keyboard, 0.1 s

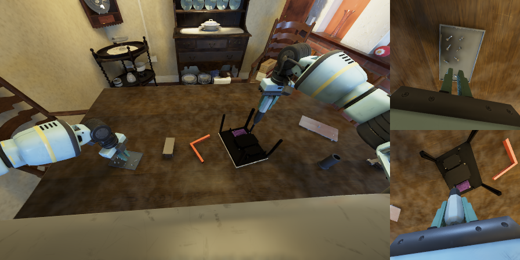R 312 378 457, -4 100 0, -100 -4 -6, 33. L -345 582 315, 11 99 0, 28 -3 96, 12. Base. Camera 630, 0 77 64, 100 0 0

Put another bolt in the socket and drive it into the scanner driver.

R> d4 f3 w4 l1 x10 L> a9 f1 w2 i1 e7 j1 x4
